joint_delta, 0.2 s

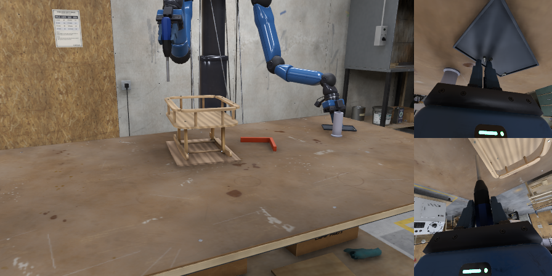R joints 14 35 109 -5 -106 5, 648 -380 412, 57 -23 -79, 39 92 1, 36. L joints 28 13 73 9 -61 -20, 556 433 22, 42 8 -91, -18 98 0, 10. Torso joints 724. Base. Camera 1982 -561 406, -94 23 -26, 24 97 0

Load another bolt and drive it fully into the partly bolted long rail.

R499501501499499500464 L501500494501505498490 B500500500
